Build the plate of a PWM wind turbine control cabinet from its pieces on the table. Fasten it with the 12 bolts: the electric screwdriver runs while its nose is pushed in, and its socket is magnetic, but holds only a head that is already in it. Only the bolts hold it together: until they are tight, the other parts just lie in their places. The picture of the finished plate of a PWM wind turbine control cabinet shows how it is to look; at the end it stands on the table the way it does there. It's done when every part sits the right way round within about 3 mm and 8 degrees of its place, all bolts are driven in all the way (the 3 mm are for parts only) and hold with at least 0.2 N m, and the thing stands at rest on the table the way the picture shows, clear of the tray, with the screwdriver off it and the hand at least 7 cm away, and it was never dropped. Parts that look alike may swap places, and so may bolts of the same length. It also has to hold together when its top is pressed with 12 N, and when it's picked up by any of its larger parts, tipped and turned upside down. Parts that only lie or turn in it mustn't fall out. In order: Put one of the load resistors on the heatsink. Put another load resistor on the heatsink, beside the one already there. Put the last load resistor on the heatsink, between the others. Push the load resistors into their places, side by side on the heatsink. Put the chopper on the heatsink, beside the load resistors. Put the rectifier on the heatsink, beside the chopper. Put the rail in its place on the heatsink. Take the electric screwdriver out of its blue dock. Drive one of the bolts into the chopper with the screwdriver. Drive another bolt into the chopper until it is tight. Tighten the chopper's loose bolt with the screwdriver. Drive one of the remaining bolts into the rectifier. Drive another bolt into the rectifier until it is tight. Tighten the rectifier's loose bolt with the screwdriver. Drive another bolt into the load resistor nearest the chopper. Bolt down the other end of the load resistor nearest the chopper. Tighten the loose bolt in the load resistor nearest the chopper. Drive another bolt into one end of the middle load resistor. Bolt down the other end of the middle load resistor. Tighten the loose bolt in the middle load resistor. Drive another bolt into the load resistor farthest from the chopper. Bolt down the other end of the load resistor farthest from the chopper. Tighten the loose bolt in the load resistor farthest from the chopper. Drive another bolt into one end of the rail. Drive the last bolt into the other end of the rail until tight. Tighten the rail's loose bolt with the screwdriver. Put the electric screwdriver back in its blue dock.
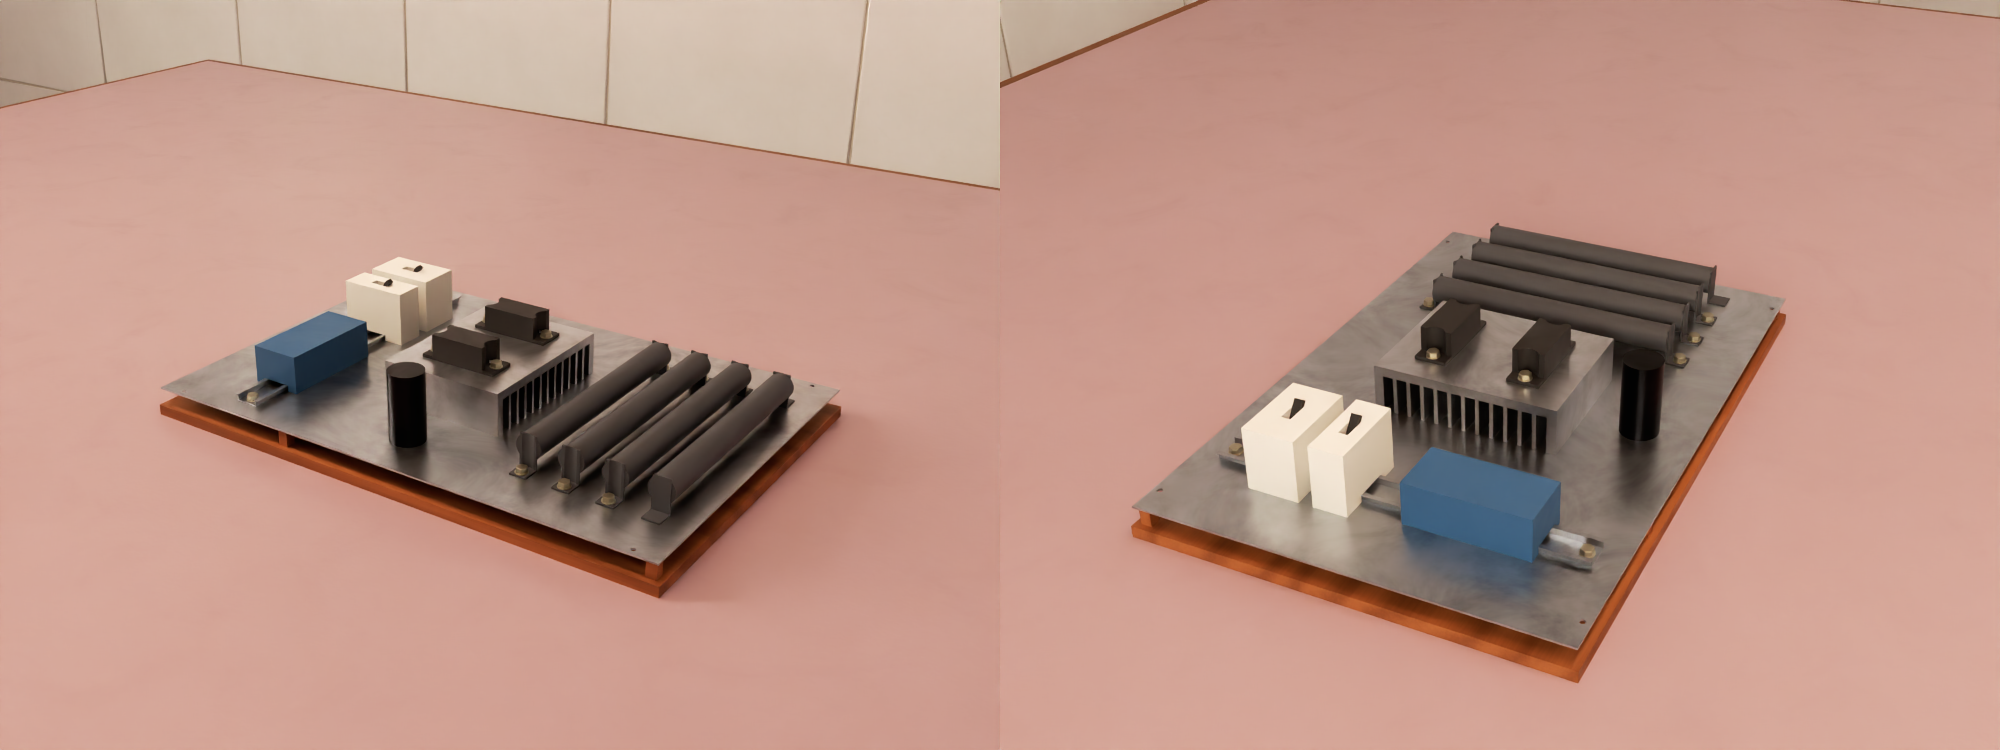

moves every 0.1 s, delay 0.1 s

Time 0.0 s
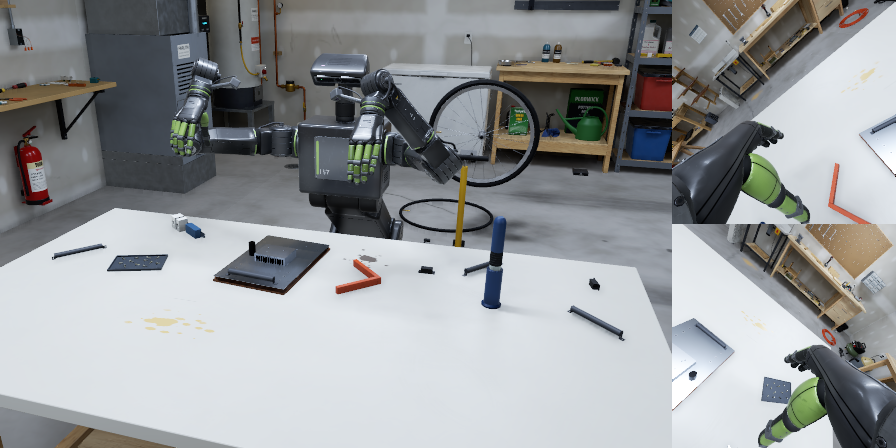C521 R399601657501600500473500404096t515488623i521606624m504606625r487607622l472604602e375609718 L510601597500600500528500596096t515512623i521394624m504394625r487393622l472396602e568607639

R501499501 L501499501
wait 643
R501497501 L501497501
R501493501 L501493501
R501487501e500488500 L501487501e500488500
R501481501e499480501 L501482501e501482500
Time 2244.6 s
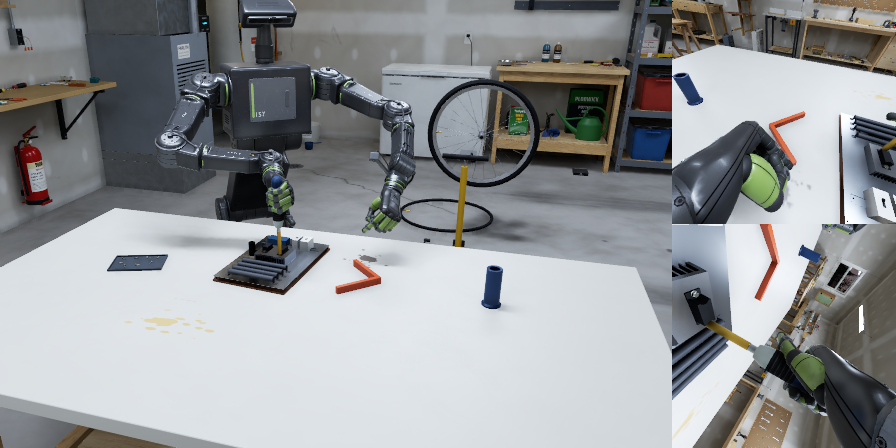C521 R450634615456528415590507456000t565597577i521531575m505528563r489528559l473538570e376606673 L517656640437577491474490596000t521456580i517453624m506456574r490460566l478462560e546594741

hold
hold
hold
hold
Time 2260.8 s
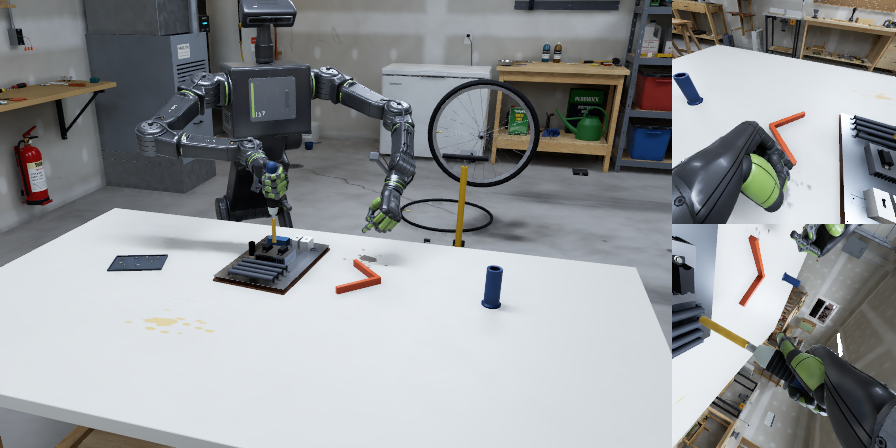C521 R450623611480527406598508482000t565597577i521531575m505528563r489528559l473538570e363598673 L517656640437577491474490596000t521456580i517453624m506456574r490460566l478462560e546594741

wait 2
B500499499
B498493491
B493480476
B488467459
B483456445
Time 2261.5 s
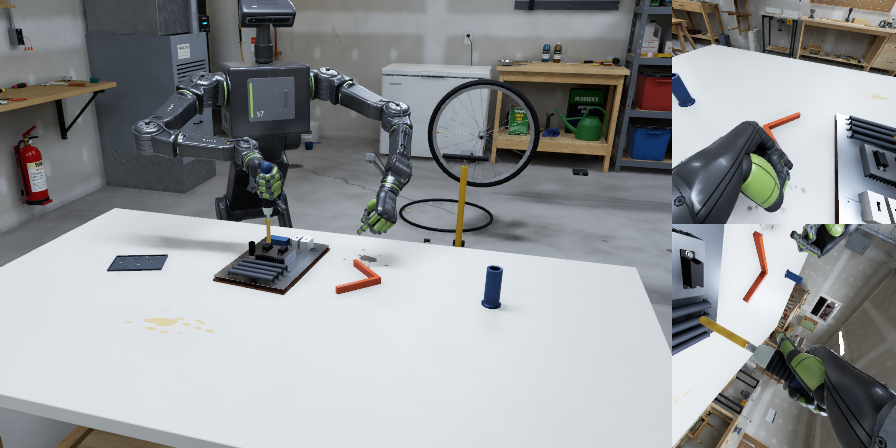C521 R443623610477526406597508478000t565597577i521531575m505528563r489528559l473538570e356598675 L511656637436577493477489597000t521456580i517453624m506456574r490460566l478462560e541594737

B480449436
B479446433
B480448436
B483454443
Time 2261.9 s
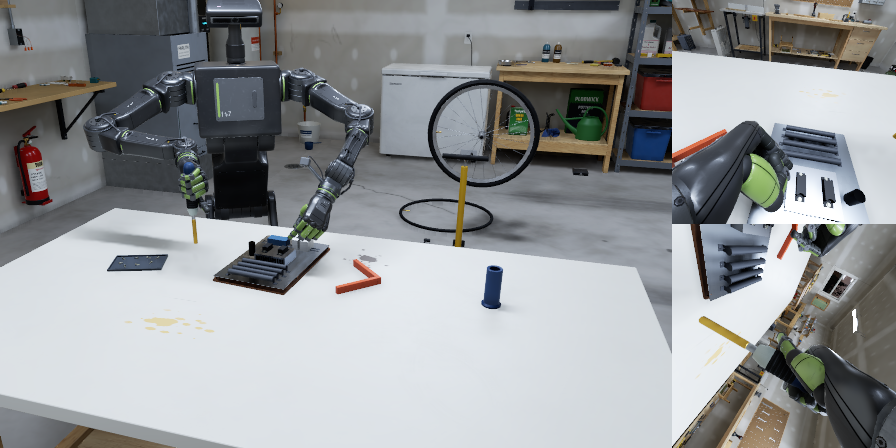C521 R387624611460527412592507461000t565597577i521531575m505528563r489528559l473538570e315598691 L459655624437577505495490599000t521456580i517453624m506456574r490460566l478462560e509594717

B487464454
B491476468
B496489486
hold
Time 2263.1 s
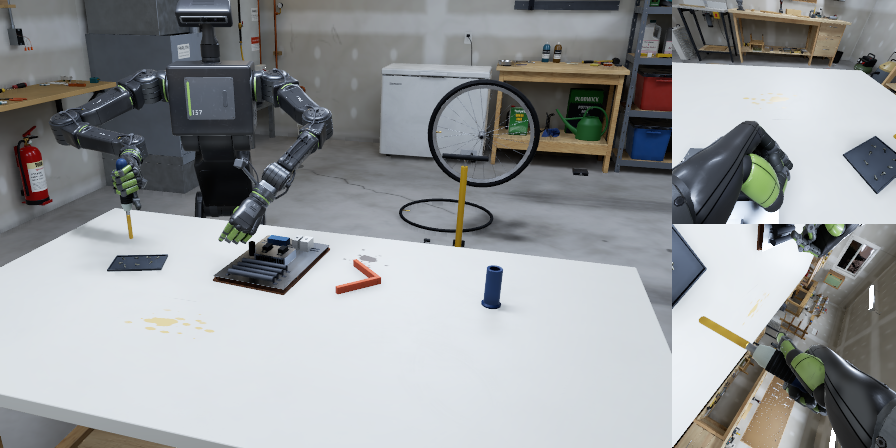C521 R346623619448527419585508448000t565597577i521531575m505528563r489528559l473538570e286598708 L419656622438577514510490599000t521456580i517453624m506456574r490460566l478462560e482594706

hold
hold
hold
hold
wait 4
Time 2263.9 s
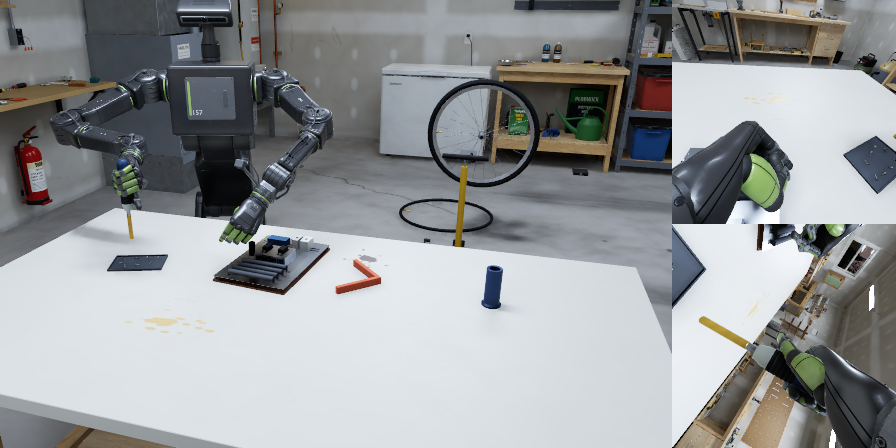C521 R346623619448527419585508448000t565597577i521531575m505528563r489528559l473538570e286598708 L419656622438577514510490599000t521456580i517453624m506456574r490460566l478462560e482594706

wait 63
R501502501500499500500
R502510499500496500500
R503519497501493499500
R504524496501492499500
R504524497500492500500
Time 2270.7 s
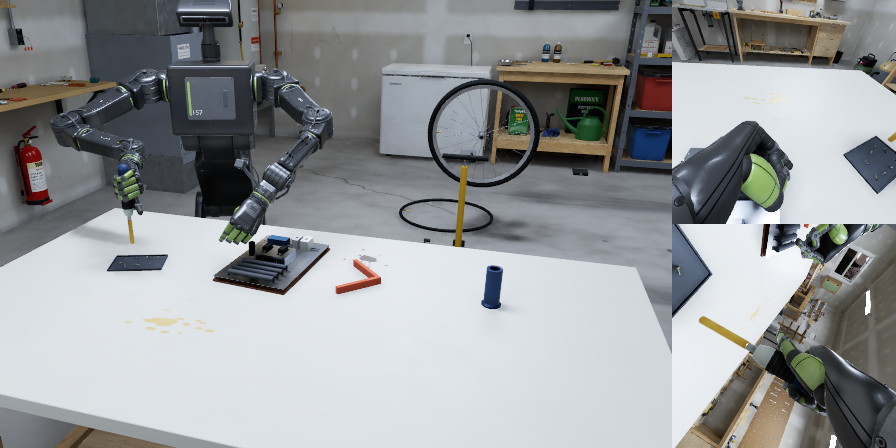C521 R347628617453527416588508453000t565597577i521531575m505528563r489528559l473538570e286600709 L419656622438577514510490599000t521456580i517453624m506456574r490460566l478462560e482594706

R504521499500494500500
R503514500500496499500
R502505500
R500500501
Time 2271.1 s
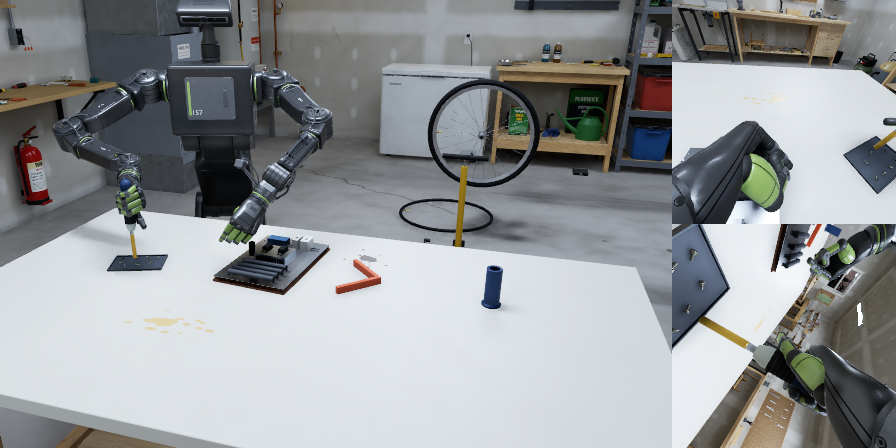C521 R349638616460527412592507461000t565597577i521531575m505528563r489528559l473538570e287604711 L419656622438577514510489599000t521456580i517453624m506456574r490460566l478462560e482594706

hold
hold
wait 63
R500499501
R499502502
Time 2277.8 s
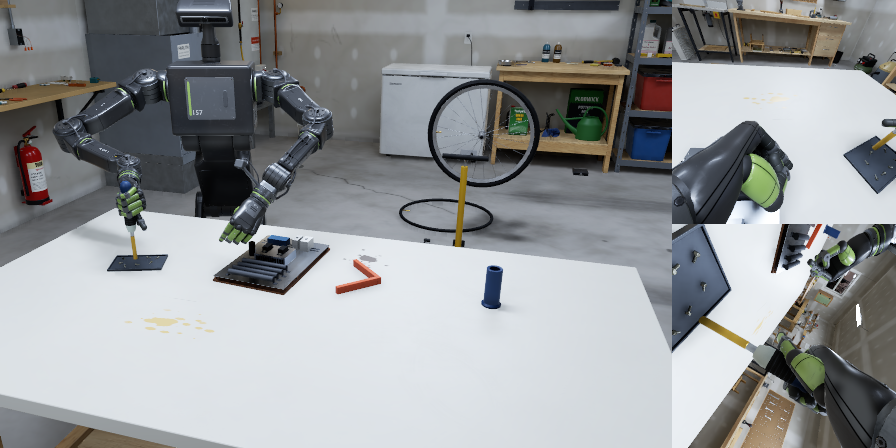C521 R349638616461527412592507461000t565597577i521531575m505528563r489528559l473538570e287604711 L419656622438577514510490599000t521456580i517453624m506456574r490460566l478462560e482594706

R499506503501500501500
R499507503
R500505503
R500502502
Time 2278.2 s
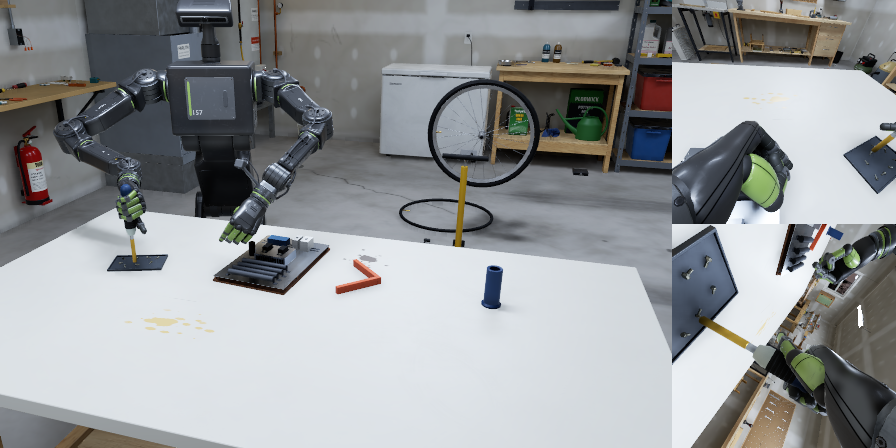C521 R348641616460527412592508461000t565597577i521531575m505528563r489528559l473538570e287605711 L419656622438577514510490599000t521456580i517453624m506456574r490460566l478462560e482594706

R500501501
R500500502
R500500502
hold
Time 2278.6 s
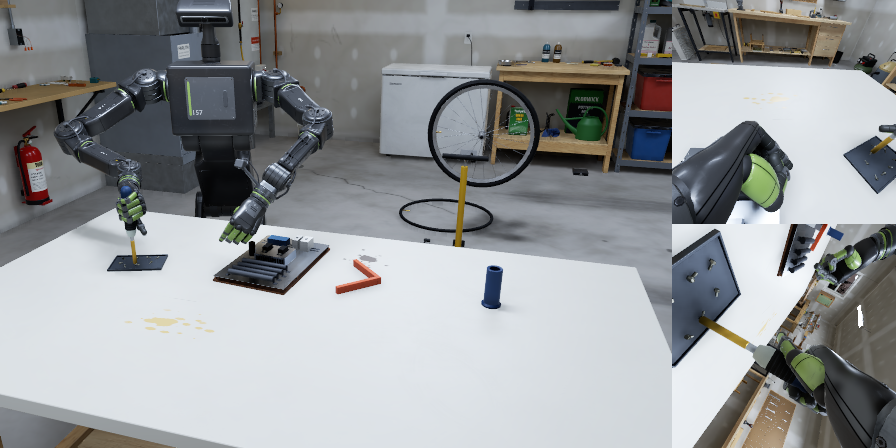C521 R348642617460527412592508461000t565597577i521531575m505528563r489528559l473538570e287606711 L419656622438577514510490599000t521456580i517453624m506456574r490460566l478462560e482594706

hold
hold
hold
hold
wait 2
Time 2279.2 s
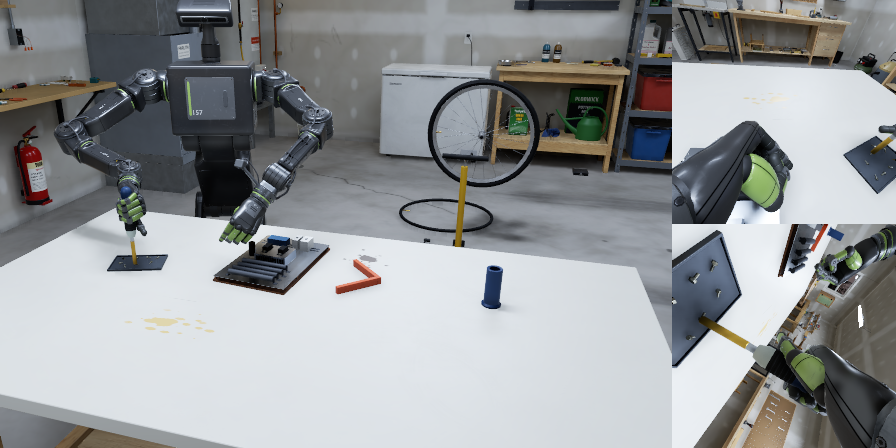C521 R348643616460527412592508461000t565597577i521531575m505528563r489528559l473538570e287606712 L419656622438577514510490599000t521456580i517453624m506456574r490460566l478462560e482594706

hold
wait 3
R500499501
R501499501500502500500
R503499501500506500500e509502494
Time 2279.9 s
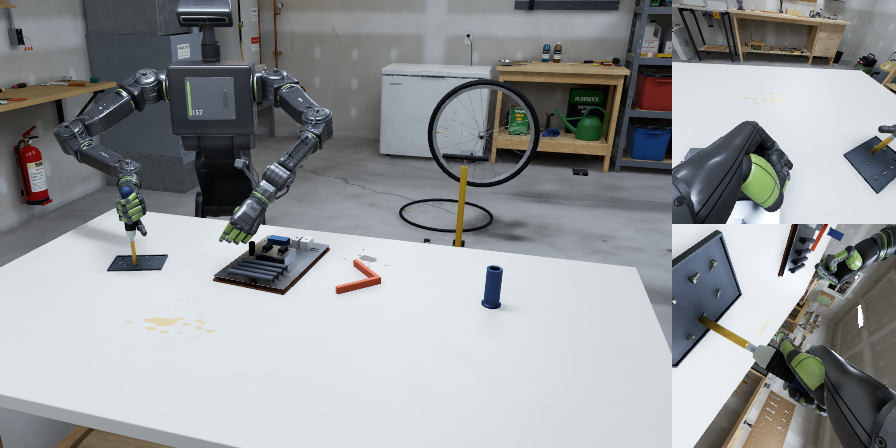C521 R348643616460527412592508461000t565597577i521531575m505528563r489528559l473538570e287606712 L419656622438577514510490599000t521456580i517453624m506456574r490460566l478462560e482594706

R505499501500509500500
R506499501500512500500
R507499501500514500500
R509499501500516500500
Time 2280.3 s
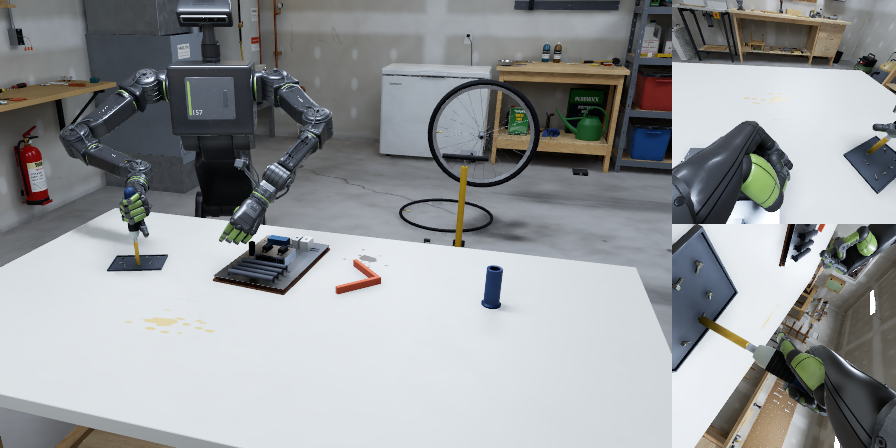C521 R350643617447527419585508448000t565597577i521531575m505528563r489528559l473538570e292608709 L419656622438577514510490599000t521456580i517453624m506456574r490460566l478462560e481594706

R509499501500517499500
R509499502500516499500
R508499503500516500500e532506488
R508499503500516500500
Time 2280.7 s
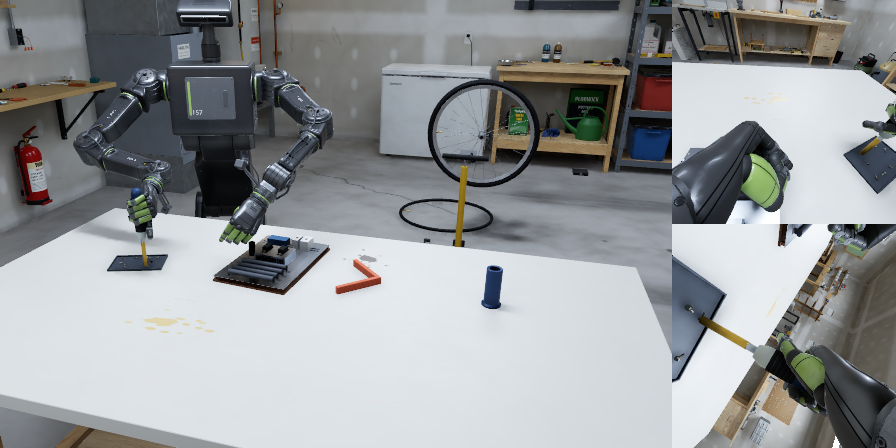C521 R353643618430527434570508429000t565597577i521531575m505528563r489528559l473538570e304613704 L419656622438577514510490599000t521456580i517453624m506456574r490460566l478462560e481594706

R509499503500516500500
R509499503500516500500
R508499502500513500500
R506499502500509500500
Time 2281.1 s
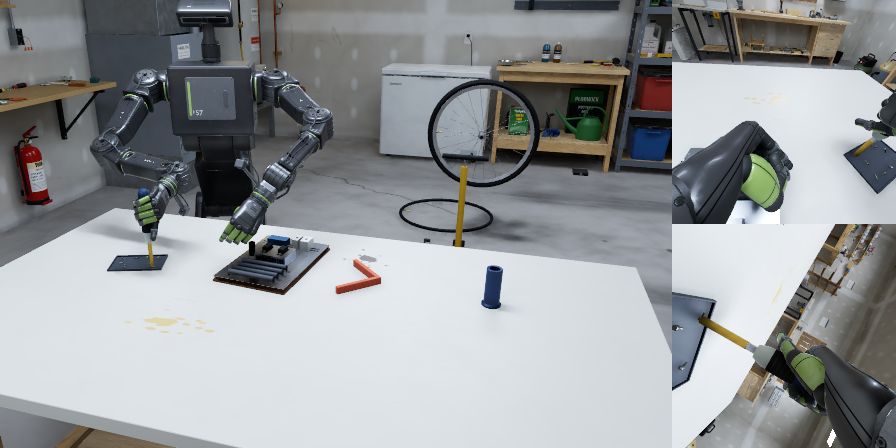C521 R356643619416527452551508415000t565597577i521531575m505528563r489528559l473538570e318615701 L419656622438577514510490599000t521456580i517453624m506456574r490460566l478462560e482594706

R503499502500506500500
hold
hold
hold
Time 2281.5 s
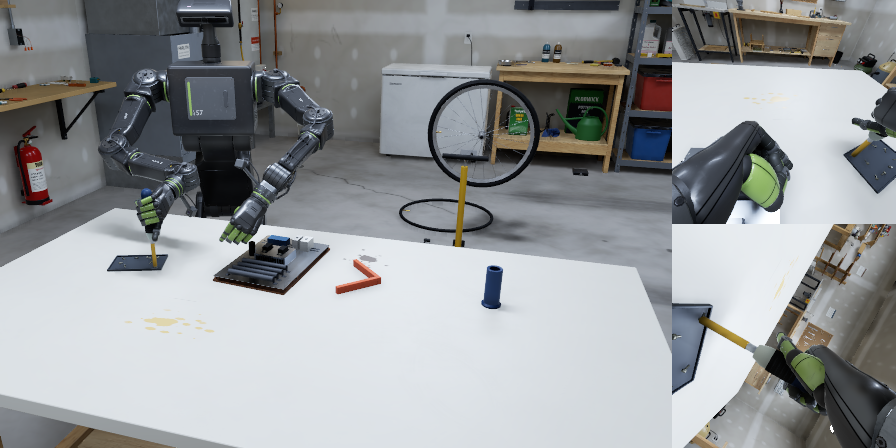C521 R357643620413527459545509411000t565597577i521531575m505528563r489528559l473538570e325615700 L419656622438577514510490599000t521456580i517453624m506456574r490460566l478462560e482594706

hold
hold
hold
hold
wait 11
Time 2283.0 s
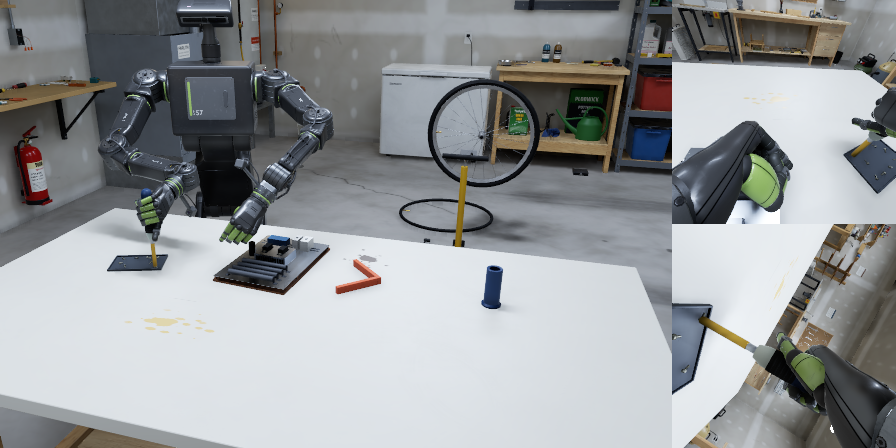C521 R357643620413527459545509411000t565597577i521531575m505528563r489528559l473538570e325615700 L419656622438577514510490599000t521456580i517453624m506456574r490460566l478462560e482594706

hold
hold
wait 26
R500498500499497500500
R502497497499491500500
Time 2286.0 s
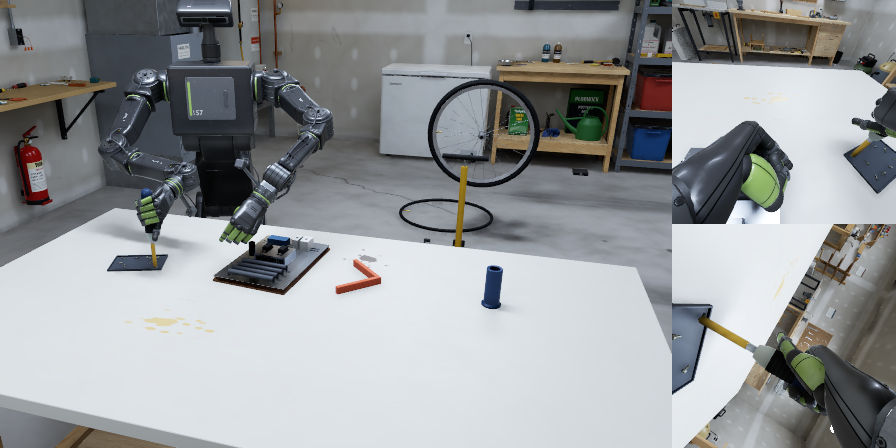C521 R357643620413527458546509411000t565597577i521531575m505528563r489528559l473538570e325615700 L420656622438577514510490599000t521456580i517453624m506456574r490460566l478462560e482594706

R503497496500486500500
R503497496500485500500
R502497497500488499500
R501497498
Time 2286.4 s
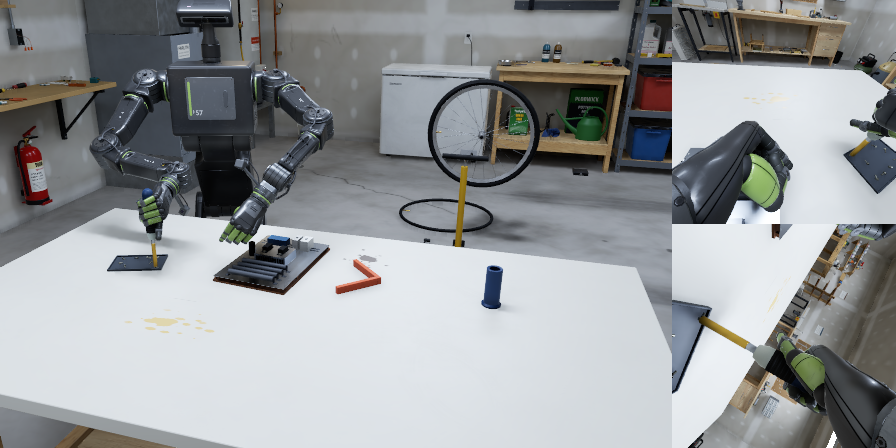C521 R359642617423527442562509422000t565597577i521531575m505528563r489528559l473538570e318615701 L419656622438577514510490599000t521456580i517453624m506456574r490460566l478462560e482594706

R501497499
R501498499
hold
hold
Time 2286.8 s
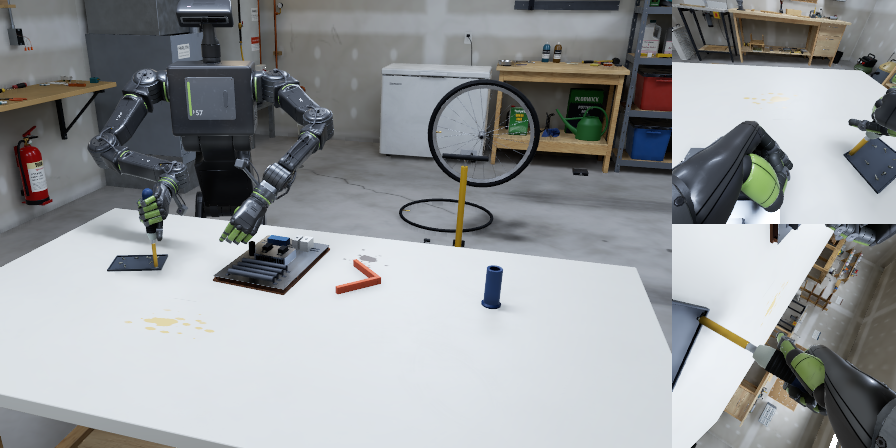C521 R360642616424527440564508423000t565597577i521531575m505528563r489528559l473538570e317614701 L420656622438577514510490599000t521456580i517453624m506456574r490460566l478462560e482594706

R500497501
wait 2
R499498501
R499497501
R499496502
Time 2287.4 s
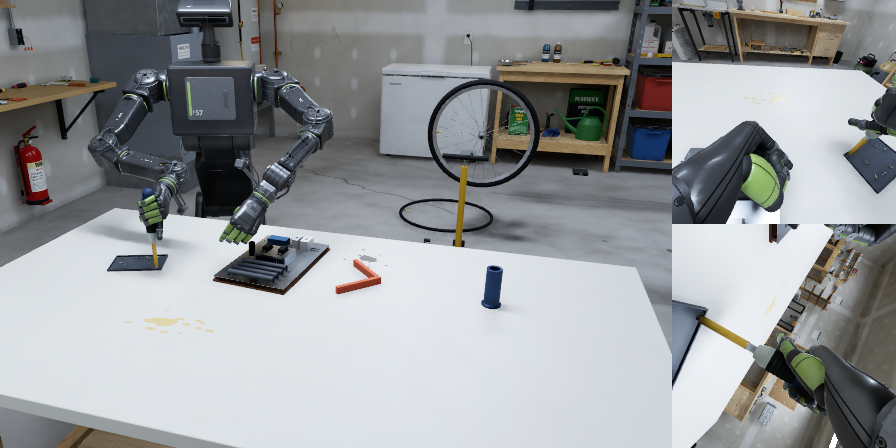C521 R360642616424527440564508423000t565597577i521531575m505528563r489528559l473538570e317614701 L419656622438577514510490599000t521456580i517453624m506456574r490460566l478462560e482594706

R499494502
R499492502e499494497
R500491501
R500491501
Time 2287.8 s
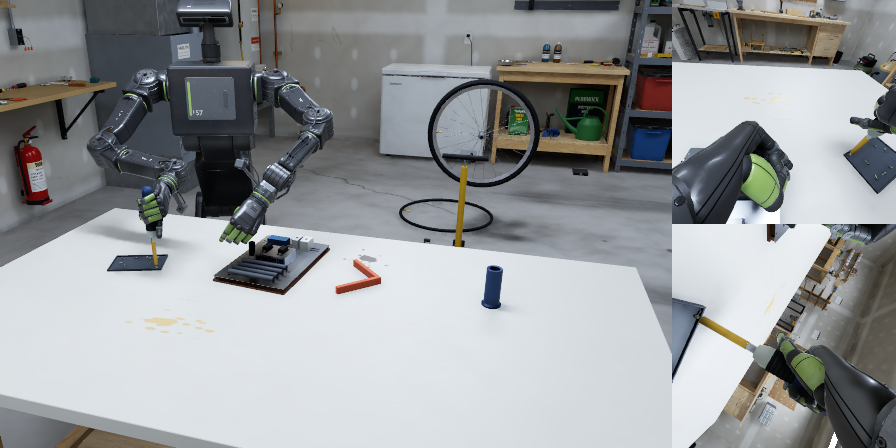C521 R360640616425527440564508423000t565597577i521531575m505528563r489528559l473538570e316613700 L419656622438577514510490599000t521456580i517453624m506456574r490460566l478462560e482594706

R499493501
R499496501
hold
hold
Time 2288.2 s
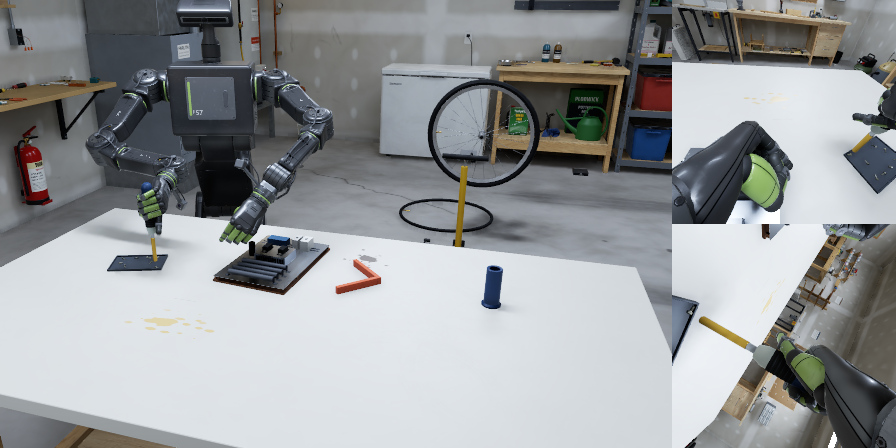C521 R360638616424527440564508423000t565597577i521531575m505528563r489528559l473538570e316612700 L419656622438577514510490599000t521456580i517453624m506456574r490460566l478462560e482594706

hold
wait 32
R499498502500503500500
R498498503500506500500
R498498505500510499500
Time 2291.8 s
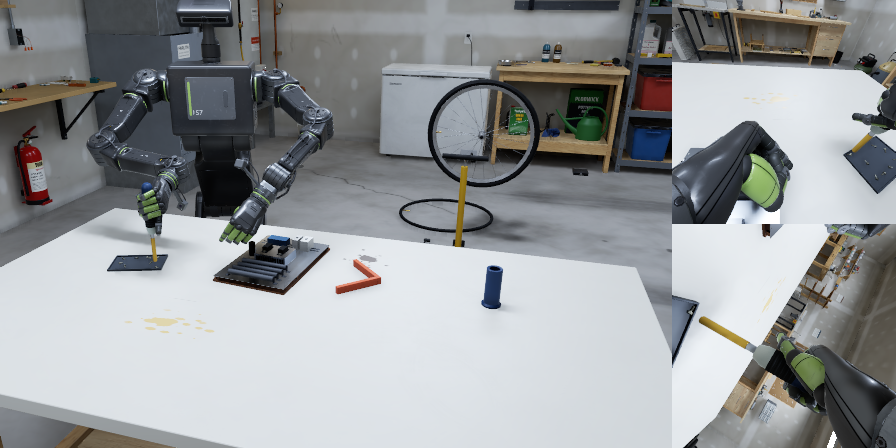C521 R359638616423527443561508421000t565597577i521531575m505528563r489528559l473538570e317612699 L419656622438577514510490599000t521456580i517453624m506456574r490460566l478462560e482594706

R498498505500512499500
R498498505500514500500
R498498506500515500500
R498498506500514499500
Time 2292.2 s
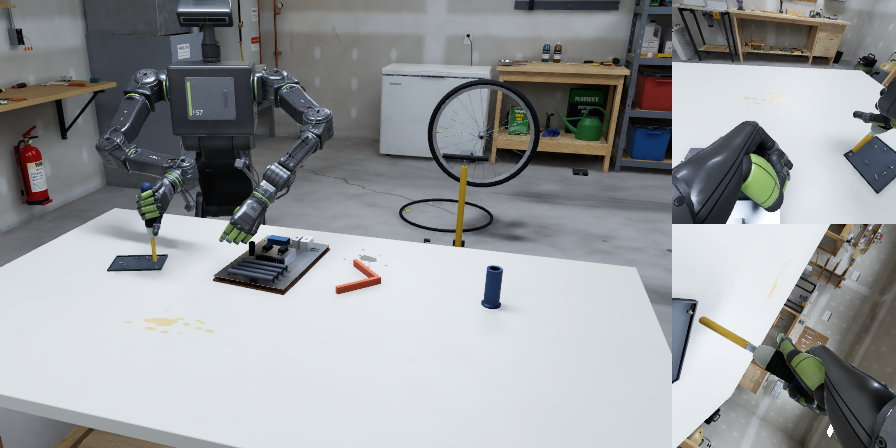C521 R358638619413527458545508411000t565597577i521531575m505528563r489528559l473538570e324613699 L419656622438577514510490599000t521456580i517453624m506456574r490460566l478462560e482594706

R498498506500512499500
R498498505500510500500
R499498504500508500500
R499498503500505499500
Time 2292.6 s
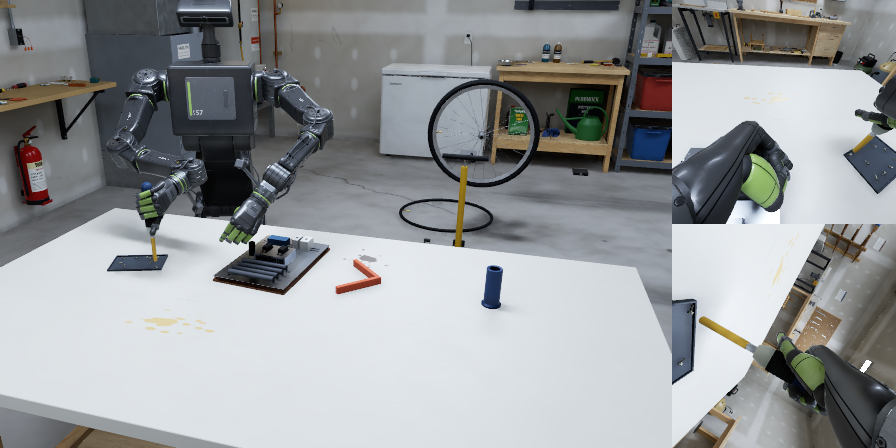C521 R358638621407526473530508405000t565597577i521531575m505528563r489528559l473538570e332613698 L420656622438577514510490599000t521456580i517453624m506456574r490460566l478462560e482594706

hold
hold
R499499501
hold
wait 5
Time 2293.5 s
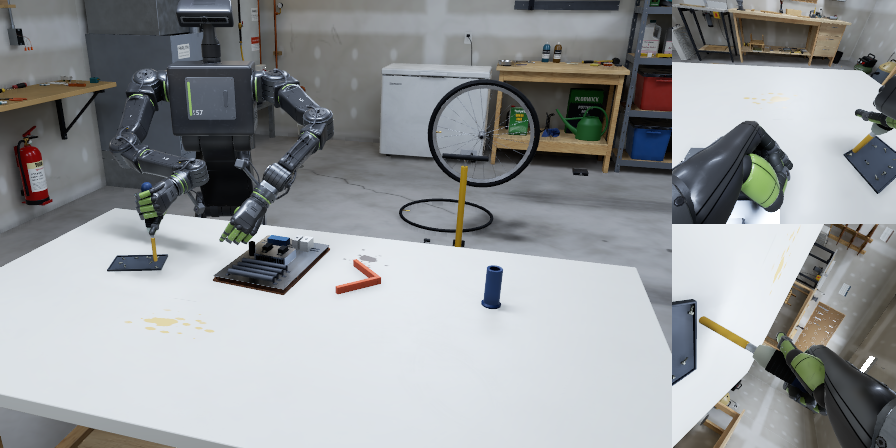C521 R358638622407527476527508404000t565597577i521531575m505528563r489528559l473538570e334613698 L420656622438577514510490599000t521456580i517453624m506456574r490460566l478462560e482594706

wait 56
R499500501
R499504501
R499506502
R500506502
R500504501
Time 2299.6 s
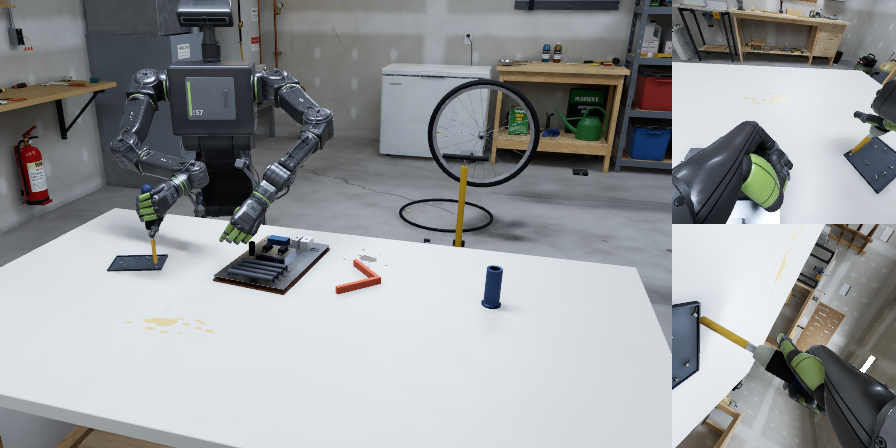C521 R357640622407527476527508404000t565597577i521531575m505528563r489528559l473538570e334614698 L420656622438577514510490599000t521456580i517453624m506456574r490460566l478462560e482594706

R500502501
R499501502
R499501502
hold
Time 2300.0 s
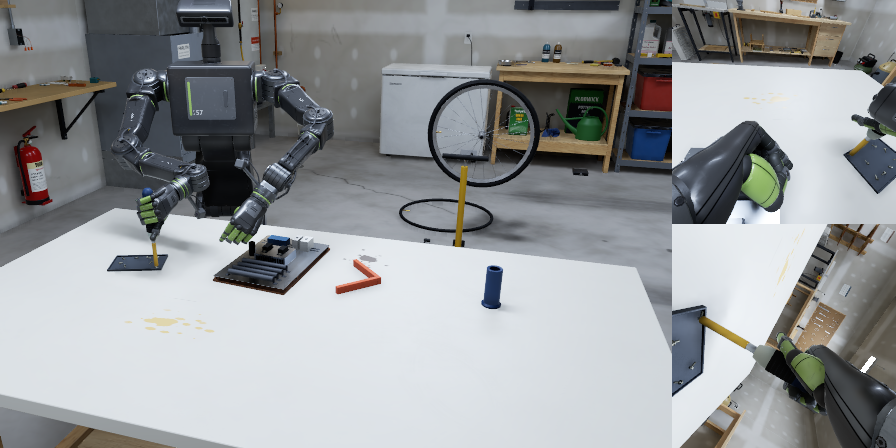C521 R358642622407527476527508404000t565597577i521531575m505528563r489528559l473538570e335614699 L420656622438577514510490599000t521456580i517453624m506456574r490460566l478462560e482594706

R499499501
R499499501500498500500
R498499500500496500500
R498499499500494499500
